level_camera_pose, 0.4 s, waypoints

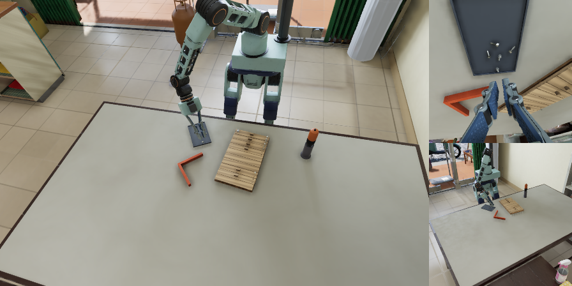R -141 963 783, 27 82 -50, 88 1 48, 12. Base. Camera 1025, -6 80 60, 100 8 0
R465741446527582450588501548012 B500500500

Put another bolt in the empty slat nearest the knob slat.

R464751447539555426588501547012
